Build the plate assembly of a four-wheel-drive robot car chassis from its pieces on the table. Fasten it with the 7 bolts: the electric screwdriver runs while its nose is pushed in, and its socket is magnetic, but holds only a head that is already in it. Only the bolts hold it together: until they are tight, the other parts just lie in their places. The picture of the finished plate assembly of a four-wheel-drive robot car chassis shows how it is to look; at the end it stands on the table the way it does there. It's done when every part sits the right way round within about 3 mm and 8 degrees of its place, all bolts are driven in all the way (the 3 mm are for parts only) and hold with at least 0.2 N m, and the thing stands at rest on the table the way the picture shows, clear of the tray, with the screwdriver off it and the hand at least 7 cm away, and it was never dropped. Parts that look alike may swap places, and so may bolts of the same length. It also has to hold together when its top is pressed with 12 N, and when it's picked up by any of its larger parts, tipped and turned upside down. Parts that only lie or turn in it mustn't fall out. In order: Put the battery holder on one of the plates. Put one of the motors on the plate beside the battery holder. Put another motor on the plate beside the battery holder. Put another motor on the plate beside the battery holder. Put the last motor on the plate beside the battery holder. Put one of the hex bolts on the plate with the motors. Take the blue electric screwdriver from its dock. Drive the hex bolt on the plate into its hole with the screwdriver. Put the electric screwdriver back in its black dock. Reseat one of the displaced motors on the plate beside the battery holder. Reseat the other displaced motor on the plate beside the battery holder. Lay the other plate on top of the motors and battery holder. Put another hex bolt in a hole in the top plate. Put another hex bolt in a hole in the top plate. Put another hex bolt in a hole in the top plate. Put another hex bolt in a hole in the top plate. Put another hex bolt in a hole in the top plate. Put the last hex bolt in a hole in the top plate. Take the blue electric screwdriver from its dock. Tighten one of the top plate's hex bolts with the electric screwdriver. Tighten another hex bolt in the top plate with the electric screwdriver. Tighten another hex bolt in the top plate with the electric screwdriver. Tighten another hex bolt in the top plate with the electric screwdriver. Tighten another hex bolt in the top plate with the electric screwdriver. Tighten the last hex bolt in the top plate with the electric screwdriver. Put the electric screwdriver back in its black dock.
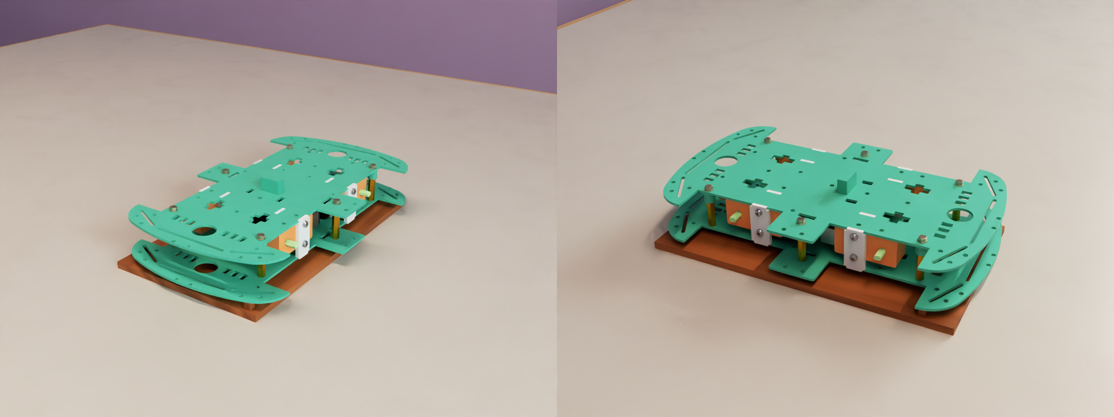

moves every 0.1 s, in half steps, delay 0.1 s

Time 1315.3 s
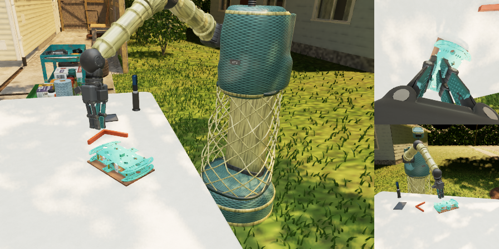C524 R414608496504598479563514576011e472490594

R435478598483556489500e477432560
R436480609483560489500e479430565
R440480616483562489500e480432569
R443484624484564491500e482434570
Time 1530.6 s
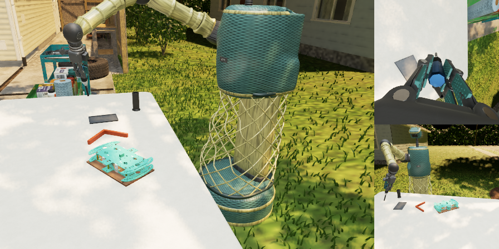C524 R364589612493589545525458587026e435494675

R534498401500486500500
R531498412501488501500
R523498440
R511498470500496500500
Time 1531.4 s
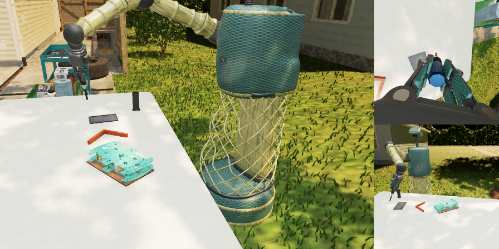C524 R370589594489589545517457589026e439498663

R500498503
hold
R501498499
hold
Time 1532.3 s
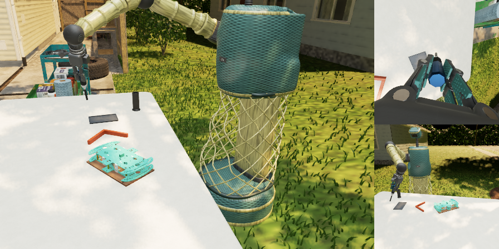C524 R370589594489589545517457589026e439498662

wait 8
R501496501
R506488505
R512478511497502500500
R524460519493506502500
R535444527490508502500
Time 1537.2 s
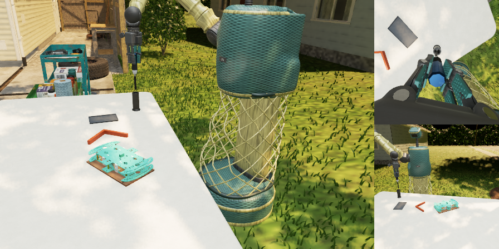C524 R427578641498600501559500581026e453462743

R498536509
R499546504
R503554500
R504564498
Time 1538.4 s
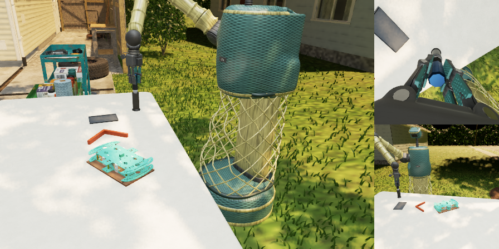C524 R426607643498600501559500581026e443471732

hold
hold
hold
hold
R500500500500500500528
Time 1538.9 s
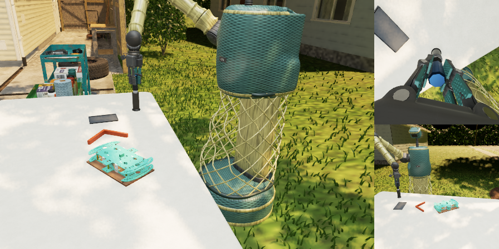C524 R426607643498600501559500581026e443471732

hold
hold
hold
hold
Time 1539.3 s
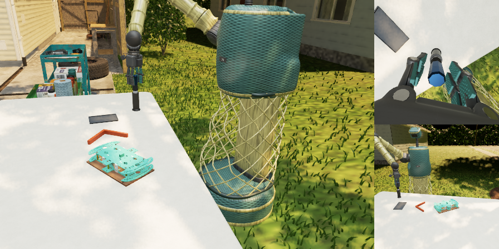C524 R426607643498600501559500581054e443471732

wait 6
R500494500
R500488500
R501474499
R501462499
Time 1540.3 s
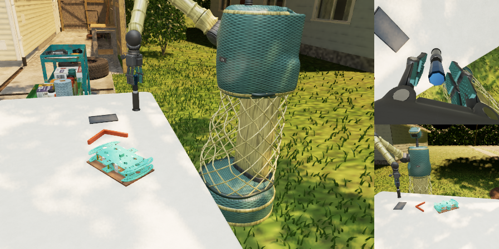C524 R426606643498600501559500581054e444470733

R501450499
R500444500
R499446501
R501454501
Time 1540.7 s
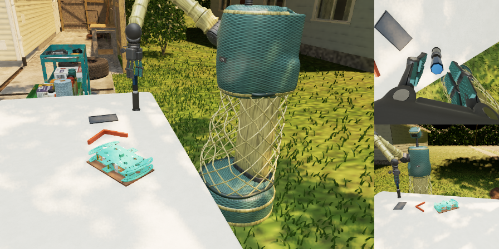C524 R426595643498600501559501581054e448466738

R501466499
R501480499
R501490499
hold
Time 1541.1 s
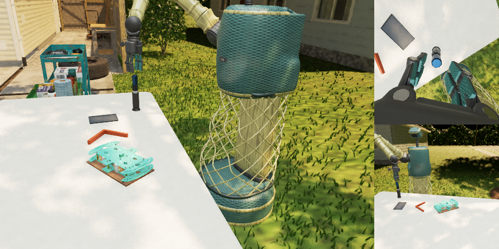C524 R426588643498600501559500581054e450464740

hold
hold
hold
hold
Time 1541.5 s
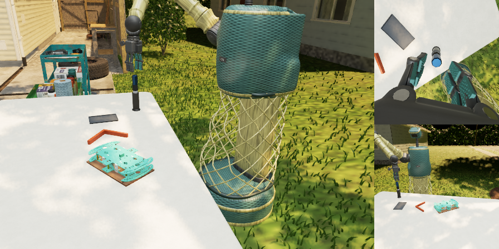C524 R426588643498600501559500581054e450464740

R501500501
hold
hold
hold
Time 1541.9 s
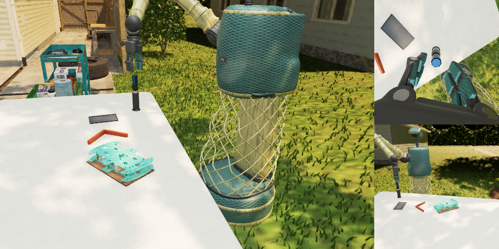C524 R426588643498600501559500581054e450464740

done
